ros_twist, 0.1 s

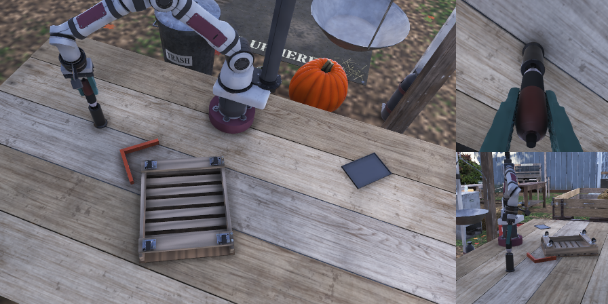R 213 -424 160, -15 -9 -98, 50 -86 0, 30. Camera 806 200 986, -54 -13 -83, -33 94 7

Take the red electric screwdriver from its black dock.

twist: {linear: {x: 0.001, y: -0.004, z: 0.153}, angular: {x: 0.00, y: 0.00, z: 0.00}}
gripper: {position: 0.000}
